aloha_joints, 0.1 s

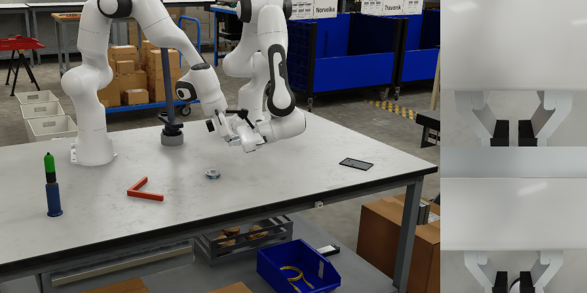R joints 45 13 6 139 27 10 -43, 418 53 148, 13 31 -94, 93 -37 0, 6. L joints 19 24 -3 135 80 79 21, 424 69 128, -36 -90 -26, -93 37 0, 10. Camera 1992 -768 749, -84 42 -34, 45 89 1
[0.335, 0.414, -0.060, 2.361, 1.388, 1.386, 0.369, 0.12, 0.783, 0.231, 0.111, 2.431, 0.466, 0.168, -0.748, 0.08]

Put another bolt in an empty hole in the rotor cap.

[0.332, 0.412, -0.063, 2.361, 1.383, 1.389, 0.370, 0.12, 0.783, 0.231, 0.110, 2.431, 0.465, 0.168, -0.747, 0.00]
